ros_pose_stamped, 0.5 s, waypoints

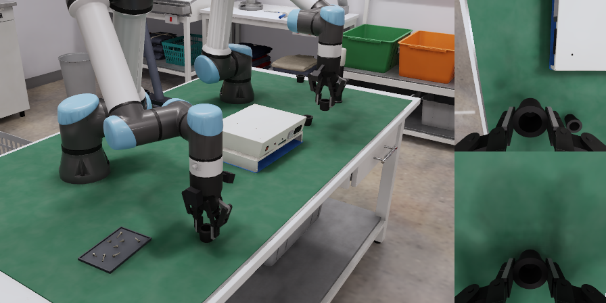R 569 -488 39, 0 0 -100, 100 -6 0, 40. L 552 208 157, 1 0 -100, -100 4 -1, 40. Camera 1165 -1284 704, -51 75 -43, 83 56 1
right_pose: {position: {x: 0.5691, y: -0.4880, z: 0.0386}, orientation: {x: 0.727, y: 0.687, z: 0.000, w: 0.001}}
right_gripper: {position: 0.0402}
left_pose: {position: {x: 0.5516, y: 0.2076, z: 0.1572}, orientation: {x: -0.693, y: 0.721, z: -0.002, w: 0.004}}
left_gripper: {position: 0.0396}

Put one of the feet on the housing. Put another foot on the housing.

right_pose: {position: {x: 0.5690, y: -0.4879, z: 0.0385}, orientation: {x: 0.727, y: 0.687, z: 0.000, w: 0.001}}
right_gripper: {position: 0.0302}
left_pose: {position: {x: 0.3973, y: 0.1420, z: 0.1913}, orientation: {x: -0.692, y: 0.721, z: 0.000, w: 0.000}}
left_gripper: {position: 0.0013}
